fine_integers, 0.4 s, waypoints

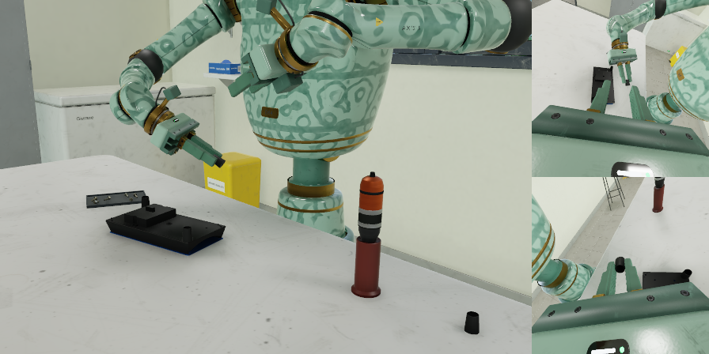R 355 54 161, -47 72 -51, 86 50 -9, 17. L 402 219 319, 1 -89 -46, -100 -5 7, 35. Base. Camera 967 913 395, -64 -72 -25, -75 66 0
35545,5353,16053,-11219,-18390,-5209,1664,40166,21886,31919,16144,-14695,9087,3473,0,0,0

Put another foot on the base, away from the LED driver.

36781,8264,13053,-11357,-24068,-5232,39,40961,31854,30919,17868,-15731,7544,3873,1,5,-1
